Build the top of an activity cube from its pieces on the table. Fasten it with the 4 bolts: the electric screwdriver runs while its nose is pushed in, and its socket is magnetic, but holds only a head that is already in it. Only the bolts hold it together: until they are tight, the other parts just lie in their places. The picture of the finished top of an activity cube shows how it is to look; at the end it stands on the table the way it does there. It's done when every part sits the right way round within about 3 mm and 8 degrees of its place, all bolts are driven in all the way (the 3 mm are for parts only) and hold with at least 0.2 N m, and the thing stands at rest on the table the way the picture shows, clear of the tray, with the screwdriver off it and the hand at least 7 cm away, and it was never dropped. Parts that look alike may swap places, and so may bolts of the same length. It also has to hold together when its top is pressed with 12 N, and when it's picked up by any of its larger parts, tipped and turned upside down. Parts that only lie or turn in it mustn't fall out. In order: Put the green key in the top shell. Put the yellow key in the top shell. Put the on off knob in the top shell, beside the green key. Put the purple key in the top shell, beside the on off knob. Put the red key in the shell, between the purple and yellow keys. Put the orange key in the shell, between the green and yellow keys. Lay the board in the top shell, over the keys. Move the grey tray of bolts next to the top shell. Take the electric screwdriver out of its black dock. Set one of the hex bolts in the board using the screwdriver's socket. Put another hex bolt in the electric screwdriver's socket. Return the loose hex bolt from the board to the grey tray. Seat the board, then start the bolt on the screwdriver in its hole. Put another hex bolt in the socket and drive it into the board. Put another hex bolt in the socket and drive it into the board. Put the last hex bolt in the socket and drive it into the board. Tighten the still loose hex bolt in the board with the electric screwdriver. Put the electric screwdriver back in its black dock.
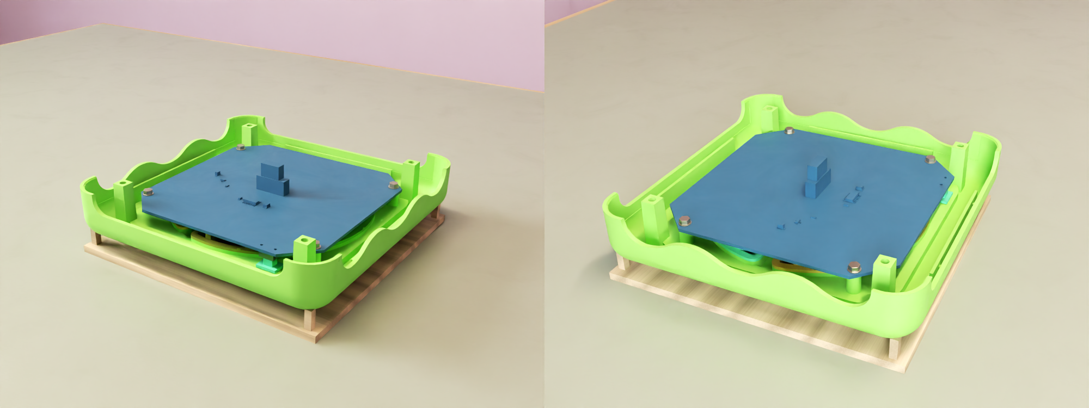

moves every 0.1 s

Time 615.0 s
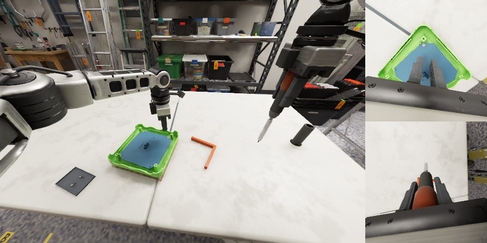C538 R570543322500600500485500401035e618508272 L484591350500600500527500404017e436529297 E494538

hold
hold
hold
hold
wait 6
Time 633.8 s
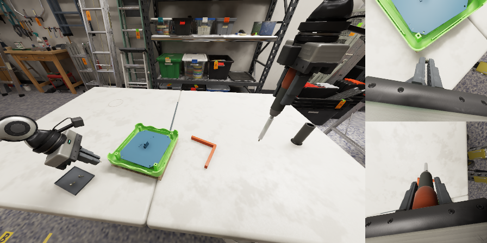C538 R570542322500600500485500401035e618507272 L425599312542589520544499410007e376537238 E494538

L461500473504501492500
L461500474504501492500
L464504476504501493500
L469510479503501493500
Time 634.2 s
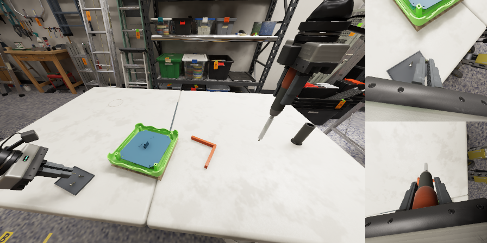C538 R570542322500600500485500401035e618507272 L409600301552582525543500410007e374537219 E494538

L481516487502501495500
L492519496501501497500
L498513500
L500504500
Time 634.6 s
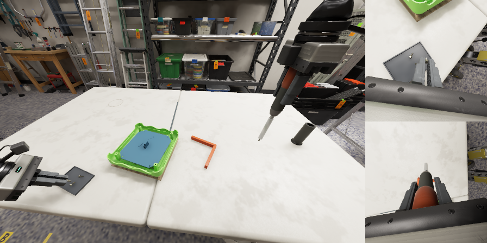C538 R570542322500600500485500401035e618507272 L405606298556579525542500409007e374537217 E494538

hold
hold
hold
hold
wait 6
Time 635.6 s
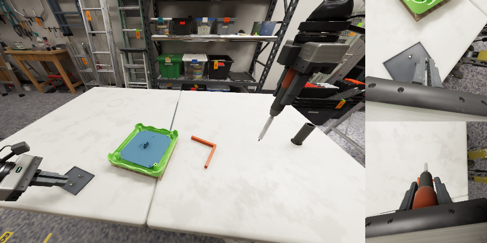C538 R570542322500600500485500401035e617507272 L405606298556579525542500409007e374537217 E494538

hold
L500502500
L500509500
L501515499501500499500
L501516499
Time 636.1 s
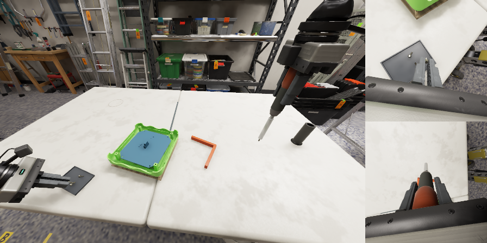C538 R570542322500600500485500401035e617507272 L406610298556579525542500409007e374538218 E494538

L500515500
L500512499
L499509499
L500506500
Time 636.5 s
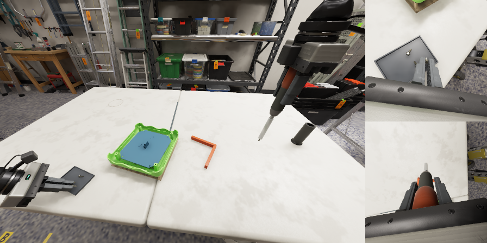C538 R570542322500600500485500401035e617507272 L405615298556579526541500409007e374538220 E494538

L500504500
hold
hold
hold
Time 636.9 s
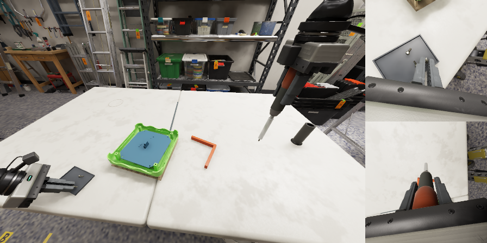C538 R570542322500600500485500401035e618507272 L405616298556579526542500409007e374539221 E494538

hold
hold
hold
L500500500500500500507
hold
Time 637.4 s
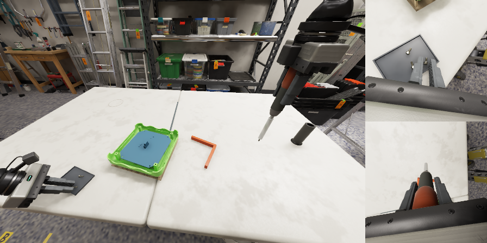C538 R570542322500600500485500401035e617507272 L405616298556579526542500409014e374538221 E494538

hold
hold
L499498500
L495492498
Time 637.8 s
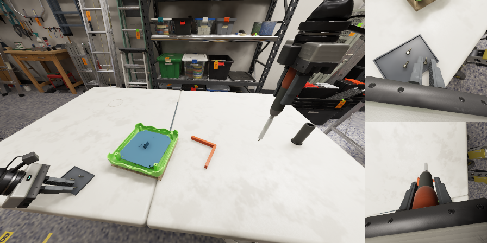C538 R570542322500600500485500401035e618507272 L405616298556579526541500409014e374538220 E494538

L492484497
L493476497
L495471497
L497471498
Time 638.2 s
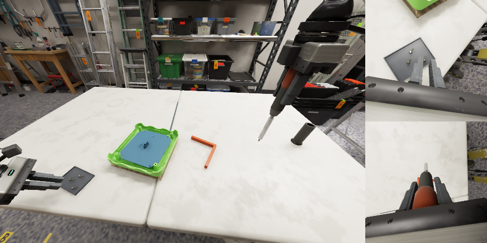C538 R570542322500600500485500401035e617507272 L402605297556579526542500409014e375537215 E494538

L499477499
L500488500
hold
hold
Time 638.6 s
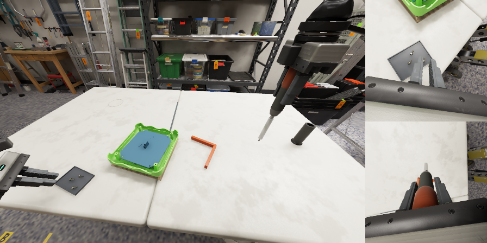C538 R570542322500600500485500401035e618507272 L402600296556579526542500409014e375536213 E494538

hold
hold
hold
hold
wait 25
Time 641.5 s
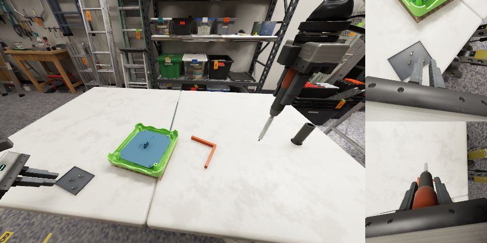C538 R570542322500600500485500401035e617507272 L402600296556579526542500409014e375537213 E494538

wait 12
L500500500500501501504
L506499504502506503500
L513499508504512506500
L520499513507518509500
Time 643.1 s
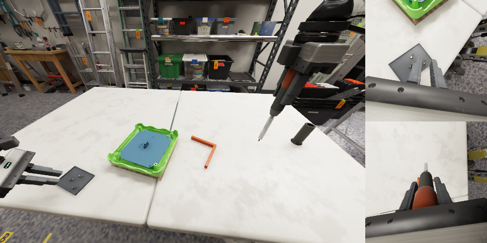C538 R570542322500600500485500401035e618507272 L405600298555581523533505406018e375537216 E494538

L526499516509523511500
L528499518510526512500
L528499518510527513505e501498533
L528499519510527513500
